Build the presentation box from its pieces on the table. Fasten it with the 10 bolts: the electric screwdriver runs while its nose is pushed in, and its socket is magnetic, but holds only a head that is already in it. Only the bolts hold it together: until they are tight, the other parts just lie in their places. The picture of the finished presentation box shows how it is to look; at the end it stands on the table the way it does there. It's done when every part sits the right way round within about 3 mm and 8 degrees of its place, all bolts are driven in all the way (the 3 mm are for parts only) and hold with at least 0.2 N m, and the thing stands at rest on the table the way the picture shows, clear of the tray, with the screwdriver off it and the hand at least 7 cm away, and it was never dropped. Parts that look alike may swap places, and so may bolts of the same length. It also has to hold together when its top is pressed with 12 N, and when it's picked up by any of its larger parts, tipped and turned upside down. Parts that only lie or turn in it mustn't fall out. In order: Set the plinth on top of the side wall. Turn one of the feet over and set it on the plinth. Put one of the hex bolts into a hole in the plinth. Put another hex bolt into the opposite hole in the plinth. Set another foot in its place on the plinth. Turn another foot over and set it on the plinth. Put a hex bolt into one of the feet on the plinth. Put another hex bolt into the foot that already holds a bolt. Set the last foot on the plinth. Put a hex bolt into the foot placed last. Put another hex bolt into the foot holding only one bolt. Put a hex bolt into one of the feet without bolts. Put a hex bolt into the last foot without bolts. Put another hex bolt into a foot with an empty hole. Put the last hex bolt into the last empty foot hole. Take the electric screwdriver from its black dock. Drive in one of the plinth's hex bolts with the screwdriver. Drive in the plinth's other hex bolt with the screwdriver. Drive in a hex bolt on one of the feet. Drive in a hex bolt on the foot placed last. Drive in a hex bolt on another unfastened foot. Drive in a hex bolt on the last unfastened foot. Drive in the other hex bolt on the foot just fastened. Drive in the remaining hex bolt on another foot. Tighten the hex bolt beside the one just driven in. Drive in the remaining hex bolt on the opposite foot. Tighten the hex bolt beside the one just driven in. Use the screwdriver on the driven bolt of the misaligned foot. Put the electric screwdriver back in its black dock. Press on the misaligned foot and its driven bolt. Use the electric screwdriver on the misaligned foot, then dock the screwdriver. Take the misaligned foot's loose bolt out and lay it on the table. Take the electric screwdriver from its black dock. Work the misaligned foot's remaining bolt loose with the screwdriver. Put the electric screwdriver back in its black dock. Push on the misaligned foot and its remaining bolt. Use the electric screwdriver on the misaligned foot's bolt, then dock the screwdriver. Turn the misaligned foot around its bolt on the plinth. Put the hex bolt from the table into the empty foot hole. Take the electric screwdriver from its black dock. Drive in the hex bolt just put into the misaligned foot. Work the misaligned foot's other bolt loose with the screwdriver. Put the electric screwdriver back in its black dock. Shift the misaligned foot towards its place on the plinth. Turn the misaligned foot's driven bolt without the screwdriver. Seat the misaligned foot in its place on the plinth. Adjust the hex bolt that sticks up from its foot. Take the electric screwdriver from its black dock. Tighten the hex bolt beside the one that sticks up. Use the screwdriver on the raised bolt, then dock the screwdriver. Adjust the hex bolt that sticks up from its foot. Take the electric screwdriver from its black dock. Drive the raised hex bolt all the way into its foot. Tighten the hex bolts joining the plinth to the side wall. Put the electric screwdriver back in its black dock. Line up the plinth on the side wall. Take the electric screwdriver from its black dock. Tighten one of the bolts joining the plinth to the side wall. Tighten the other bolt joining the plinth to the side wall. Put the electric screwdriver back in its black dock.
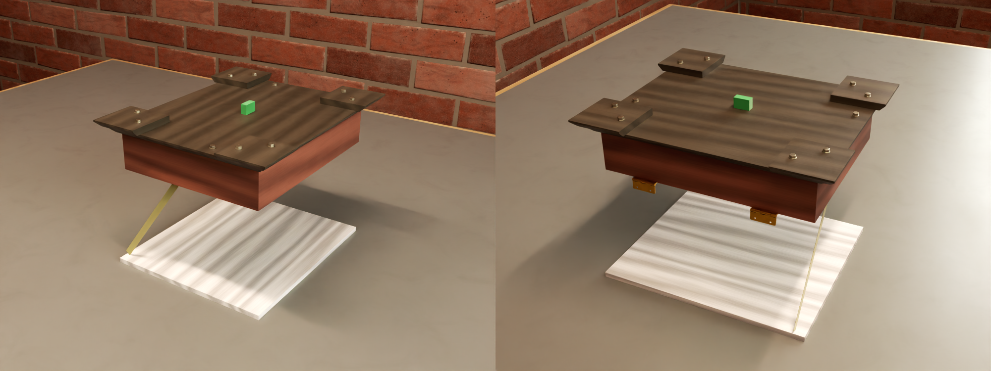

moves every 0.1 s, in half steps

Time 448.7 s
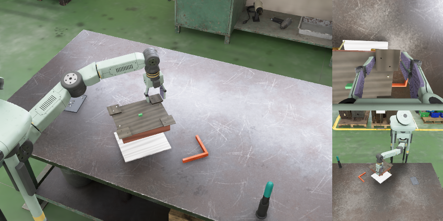C544 R481807600504600505591494541066e394761569

hold
hold
hold
hold
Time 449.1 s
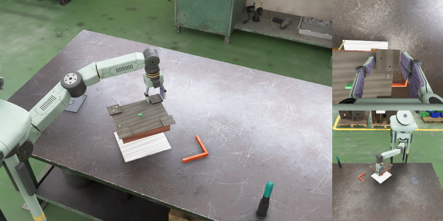C544 R481807600504600505591494541066e394761569

hold
hold
hold
hold
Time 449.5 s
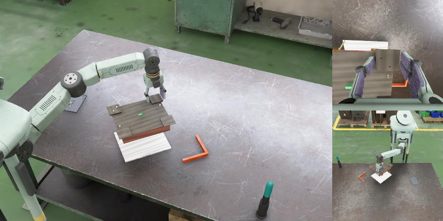C544 R481807600504600505591494541066e394761569

hold
hold
hold
hold
